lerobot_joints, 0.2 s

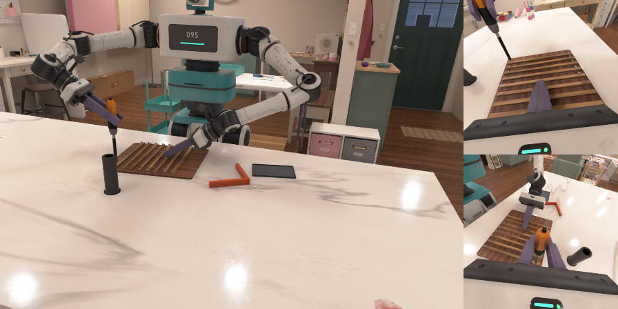R joints 82 35 -91 59 -41 81 -92, 525 -102 176, -26 74 -62, 94 33 0, 27. L joints 52 50 -89 106 -72 21 -60, 398 12 31, 13 -84 -53, -99 -15 0, 0. Torso joints 348. Base. Camera 1454 561 495, -89 -26 -37, -30 95 4
{"right_j1.pos": 82.2, "right_j2.pos": 34.6, "right_j3.pos": -90.6, "right_j4.pos": 59.3, "right_j5.pos": -40.6, "right_j6.pos": 80.9, "right_j7.pos": -92.3, "right_grip.pos": 21, "left_j1.pos": 51.6, "left_j2.pos": 50.1, "left_j3.pos": -89.5, "left_j4.pos": 106.2, "left_j5.pos": -72.0, "left_j6.pos": 21.0, "left_j7.pos": -59.7, "left_grip.pos": 0, "t1.pos": 348.3, "forward.pos": 0.0, "left.pos": 0.0, "turn_left.pos": 0.0}

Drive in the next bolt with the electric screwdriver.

{"right_j1.pos": 82.3, "right_j2.pos": 34.6, "right_j3.pos": -90.6, "right_j4.pos": 59.3, "right_j5.pos": -40.6, "right_j6.pos": 80.9, "right_j7.pos": -92.2, "right_grip.pos": 0, "left_j1.pos": 51.8, "left_j2.pos": 50.0, "left_j3.pos": -89.9, "left_j4.pos": 106.0, "left_j5.pos": -72.4, "left_j6.pos": 21.1, "left_j7.pos": -59.2, "left_grip.pos": 0, "t1.pos": 348.2, "forward.pos": 0.0, "left.pos": 0.0, "turn_left.pos": 0.0}
